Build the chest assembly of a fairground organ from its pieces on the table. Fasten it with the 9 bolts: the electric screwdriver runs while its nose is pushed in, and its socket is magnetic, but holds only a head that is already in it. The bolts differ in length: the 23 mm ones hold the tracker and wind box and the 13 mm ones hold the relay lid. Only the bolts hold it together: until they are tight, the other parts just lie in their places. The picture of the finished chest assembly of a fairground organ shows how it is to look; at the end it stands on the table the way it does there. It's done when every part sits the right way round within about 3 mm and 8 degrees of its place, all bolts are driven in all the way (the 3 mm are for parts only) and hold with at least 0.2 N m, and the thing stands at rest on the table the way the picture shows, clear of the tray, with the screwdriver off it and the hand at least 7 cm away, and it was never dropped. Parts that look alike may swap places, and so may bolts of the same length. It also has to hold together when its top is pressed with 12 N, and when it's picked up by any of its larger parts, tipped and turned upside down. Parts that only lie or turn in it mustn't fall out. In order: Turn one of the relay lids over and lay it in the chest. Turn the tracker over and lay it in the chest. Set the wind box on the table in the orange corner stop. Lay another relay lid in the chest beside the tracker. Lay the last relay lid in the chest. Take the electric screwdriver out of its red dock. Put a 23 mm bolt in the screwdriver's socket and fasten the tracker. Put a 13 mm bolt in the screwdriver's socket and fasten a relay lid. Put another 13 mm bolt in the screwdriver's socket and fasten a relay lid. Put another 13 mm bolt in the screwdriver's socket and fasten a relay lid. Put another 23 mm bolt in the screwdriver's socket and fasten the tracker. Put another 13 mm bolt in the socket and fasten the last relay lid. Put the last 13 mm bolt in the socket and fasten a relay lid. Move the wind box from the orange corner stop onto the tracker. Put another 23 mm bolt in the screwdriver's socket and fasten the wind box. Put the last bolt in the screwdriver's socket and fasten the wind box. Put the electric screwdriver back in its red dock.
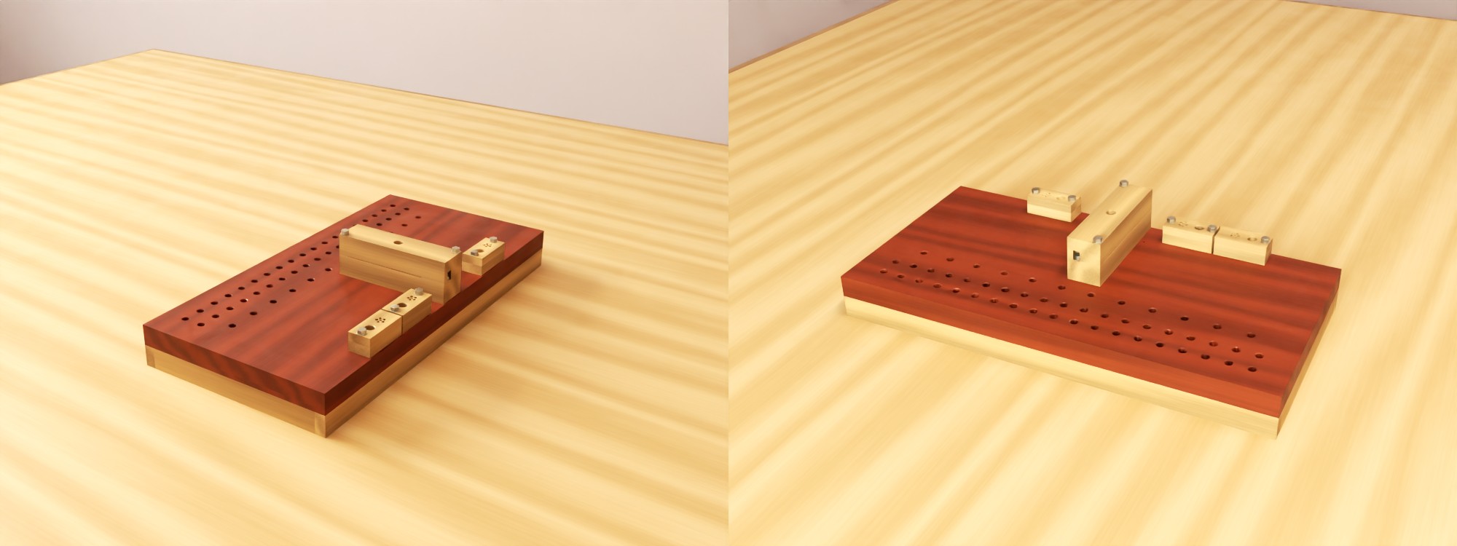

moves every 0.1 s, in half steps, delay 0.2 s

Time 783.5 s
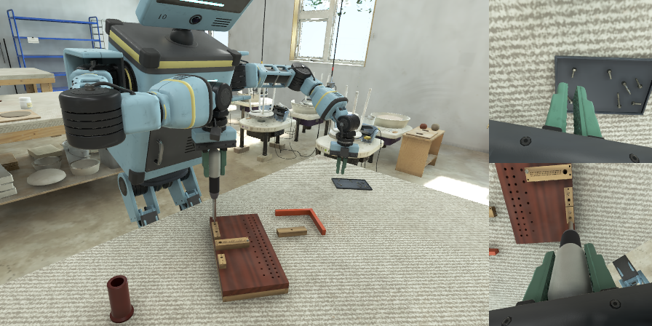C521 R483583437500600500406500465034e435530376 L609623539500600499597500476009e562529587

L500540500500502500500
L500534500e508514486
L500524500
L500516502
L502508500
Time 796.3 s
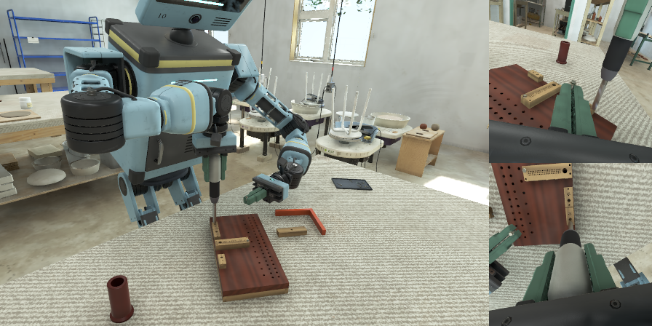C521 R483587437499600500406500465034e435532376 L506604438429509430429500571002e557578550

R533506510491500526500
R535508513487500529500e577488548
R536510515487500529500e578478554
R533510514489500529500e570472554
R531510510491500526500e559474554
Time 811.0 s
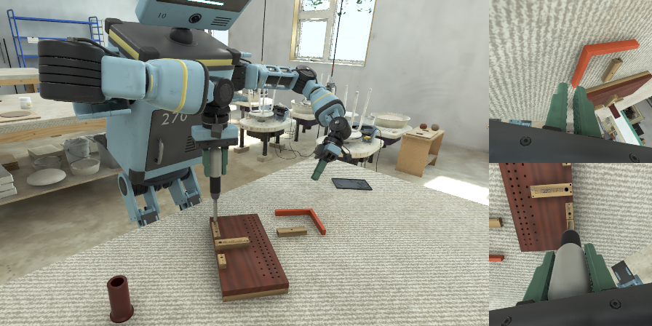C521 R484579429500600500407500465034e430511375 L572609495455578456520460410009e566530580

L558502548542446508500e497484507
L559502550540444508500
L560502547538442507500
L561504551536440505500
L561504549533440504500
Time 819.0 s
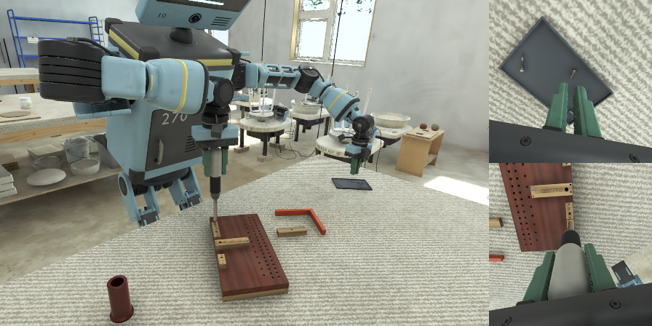C521 R484579429500600500407500464034e429511375 L624623539500600499586501551009e568529575

R503508493
R501506496
R500504498
R500504500
R500504502
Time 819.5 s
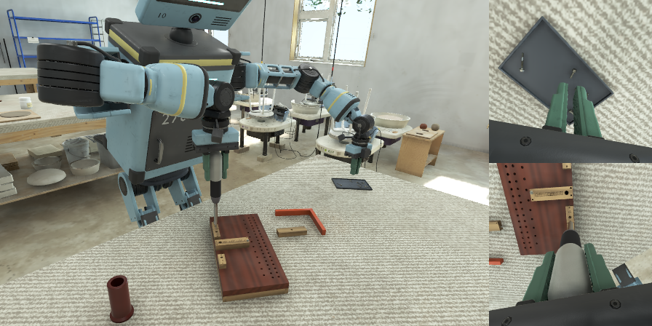C521 R484582427500600500407500465034e429513375 L624623539500600499586501551009e568529575

R500504502
R500504500 L500502500
L500512500500496500500
R500502500 L500524500500492500500
L500536500500490500500
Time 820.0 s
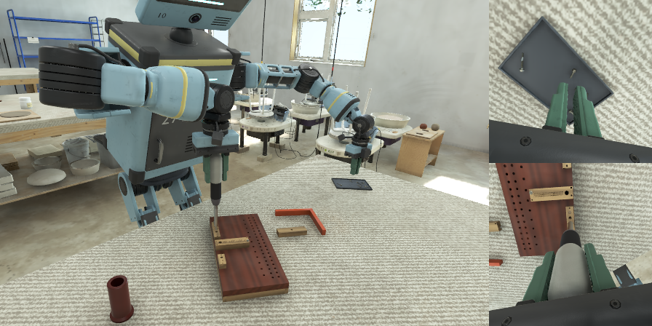C521 R485583427500600500406500465034e430514375 L624623539500600499586501551009e568529575

R500500500 L500540500500492500500
L500534500
L500524500
L500514500
L502508500
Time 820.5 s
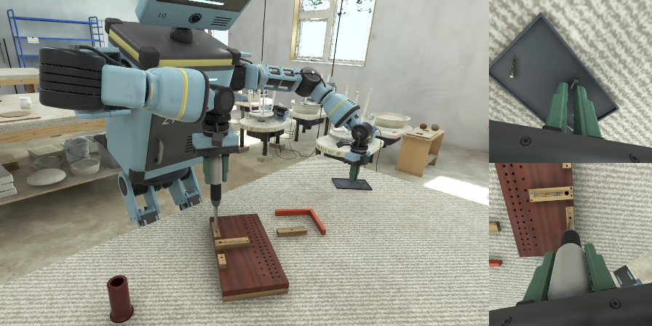C521 R485584427500600500406500465034e430514375 L624631539499600499583501556009e569533571

hold
hold
L502504500500500500491
hold
hold
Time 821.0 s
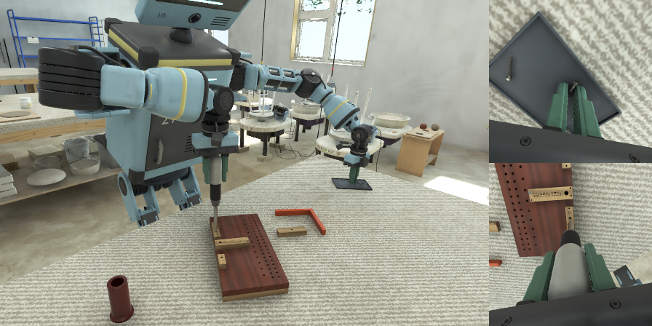C521 R484584427500600500407501465034e430514375 L624633539499600500583501556009e570534570

hold
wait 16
L498500498
R500502500 L498494498
R500504500 L498478498498504500500
R500504500 L493462495498510502500
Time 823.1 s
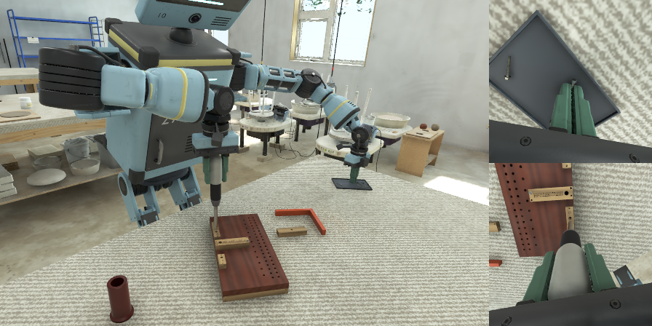C521 R485584427500600500406500465034e430514375 L624633539500600500583501556002e570534570

R500504502 L481456485495522505500
R500504502 L468456474491536508500
R500502500 L456456464487548509500
R500504498 L448458455482556510500
L443462450480562510500
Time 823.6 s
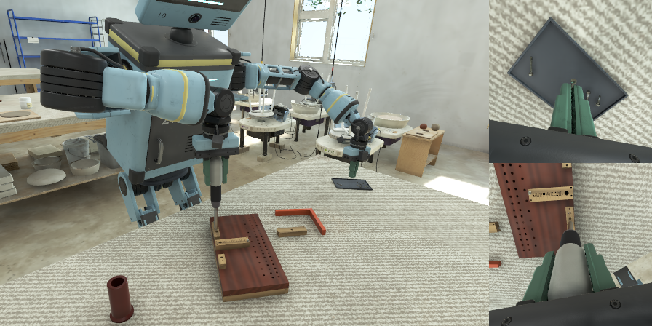C521 R485585428500600500406500465034e430515375 L620624535496600496591505542002e568530576

L441468448477564509500
R502504500 L441470448477562507500
R502504502 L442474452474560505500
R500504502 L444480454472560503500
R498504500 L444488456470560502500
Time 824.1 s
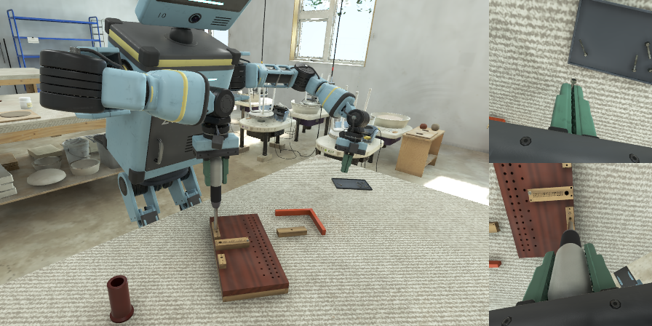C521 R485585427500600501407500465034e430515375 L605614522483597483598514485002e565528581

R498504498 L444492456469560500500
R499504496500500500500 L442494454467560498500
R502504498 L444494452464558495500
L446496452464556495500
R502504500 L445498450462554493500
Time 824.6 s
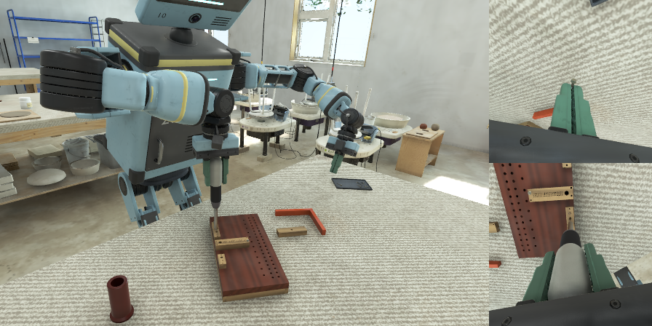C521 R485585427500600500407501464034e430515375 L590610510469590470573502432002e564529583

R500506500 L443498450462554491500e506502489
L444496452459552490500
L444494452457550488500
L442496454457548486500
L442496454454548485500
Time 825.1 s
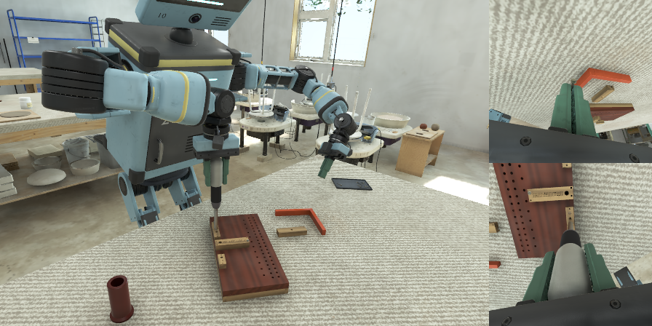C521 R485586428500600500407500464034e430515375 L575609496457580458530469410002e566531580

R500506498 L444496454454546485500
L446498454454544485500
L446498454452542483500
R500506500 L443498450449540481500
L446496452449538479500
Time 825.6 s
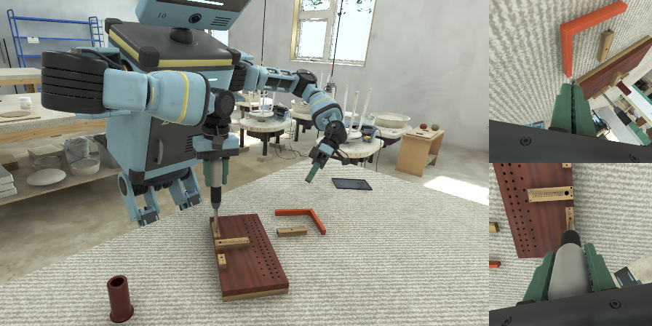C521 R485586427500600500407500464034e430515375 L559608484447567448486433427002e567535577

R500506498 L444496452447538478500e506524476
R500506498 L444496454446534476500
L444496454446532476500
R500506500 L444496454444530476500
L446496454444528474500
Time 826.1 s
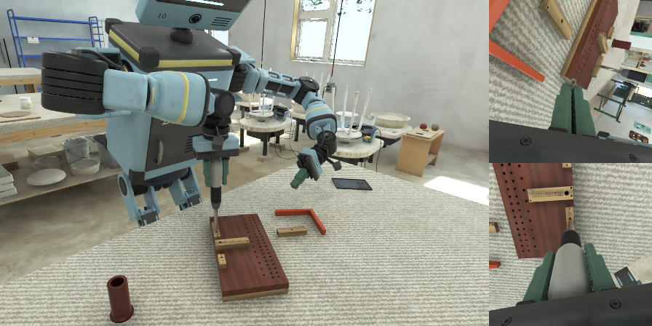C521 R485586427500600500407500464034e430516375 L543607469438550439449416482002e568544569

L448496455444524474500
L448496455442522475500
R500506498 L446498455442520473500
L446496455441518471500
L446494454441516471500
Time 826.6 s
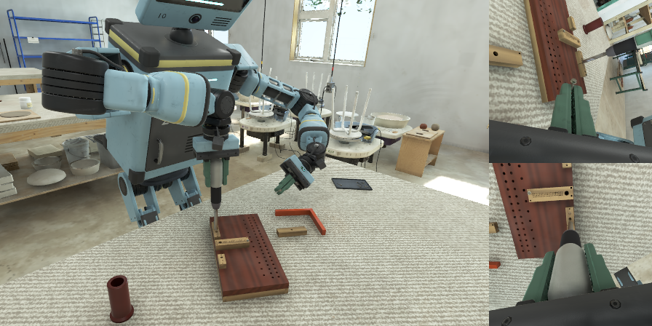C521 R485586428500600500407500464034e430516375 L530606458433533434434432532002e566555564

R500506500 L446494454441514471500e473560469
L445494458446512474500
L450494461453508477500
L454498464464504483500
R500506500 L461498469478502490500
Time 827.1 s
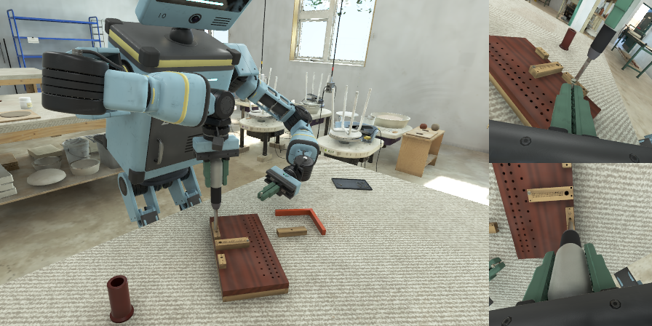C521 R485586428500600500407500464034e430516375 L515605445430515430429479567002e560572556

L471498477489500494500
L483500487
L491500494
R500506498
hold
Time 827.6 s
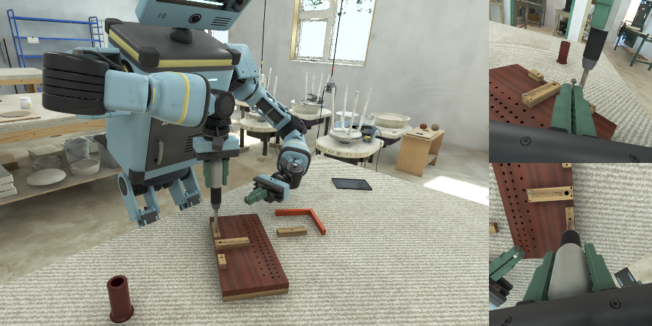C521 R485586428500600500407500464034e431516375 L506604438430508429429500571002e555580551

hold
R500506500
hold
hold
hold
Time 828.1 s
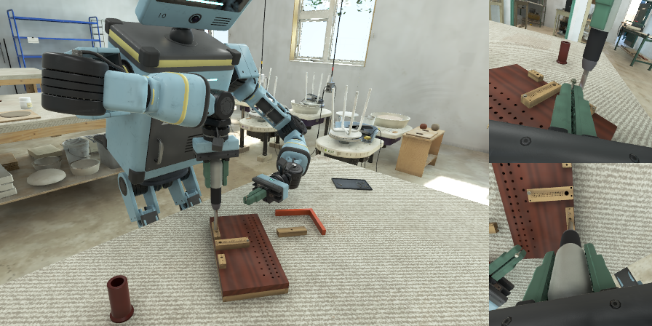C521 R485587428500600500407500465034e430516375 L506604438430508429429500571002e555580550

hold
hold
hold
hold
hold
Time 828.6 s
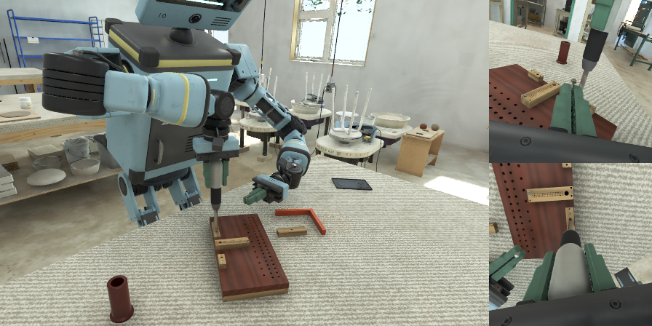C521 R485587428500600500407500464034e431516375 L506604438430508429429500571002e555580550

hold
hold
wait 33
R502504500
R507502503497500507500
R514500508494500513500
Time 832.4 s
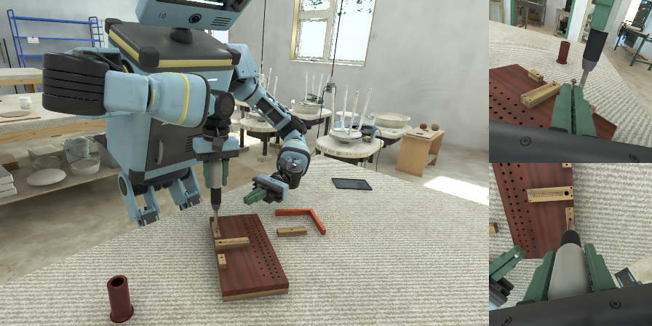C521 R485587428500600500407500464034e431516375 L506604438430508429429500571002e555580550

R524502510492500522500e565488530
R533504512491500528500 L500500500
R535506513490500531500
R535510513487500529500
R533510512489500527500
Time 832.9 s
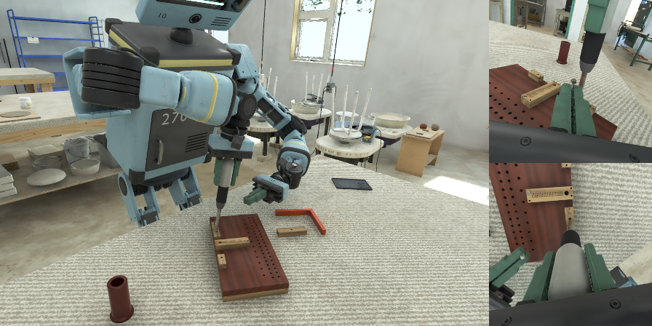C521 R491587430482598493408481465034e443514381 L506604438430508429429500571002e555580550

R528510509490500524500
R520504506493500518500
R511496504496500509500
R503488504
R500486502
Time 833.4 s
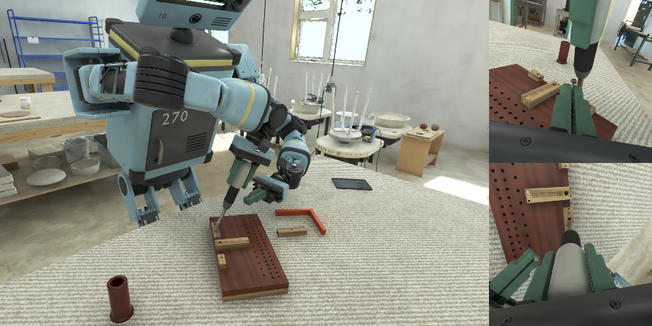C521 R498589433461591486415459467034e461517394 L506604438430508429429500571002e555580550

R500490500
R500496500500500502500
hold
hold
hold
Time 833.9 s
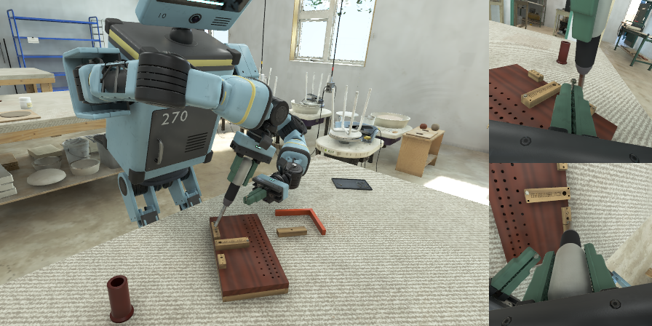C521 R498587433461591485415458467034e462516395 L506604438430508429429500571002e555580550

R500496500
R500486500
R500470502500500498500
R503448504501500496500
R505428503503502493500
R505412505503502493500
R506408509504500489500
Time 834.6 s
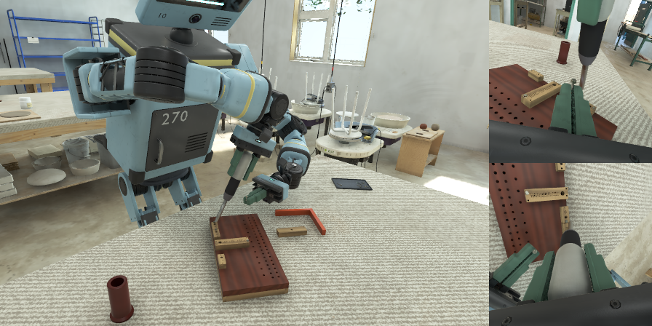C521 R499581433462591485415460467034e461512394 L506604438430508430429500571002e555580550

R513420512506500480500
R520442517511500471500
R524468520513500465500
R525486522515500462500
R518494517511500471500
